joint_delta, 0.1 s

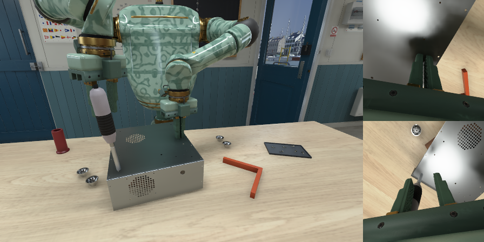R joints 101 18 -108 63 -110 101 -44, 575 -158 252, -5 -8 -100, -83 56 0, 36. L joints 89 12 -111 84 108 -79 116, 461 32 120, 0 0 -100, -32 95 0, 5. Torso joints 369. Base. Camera 981 -32 364, -93 13 -35, 14 99 -1

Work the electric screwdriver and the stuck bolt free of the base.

R502498496502501496464500 L489497497489491507492499 B500500500
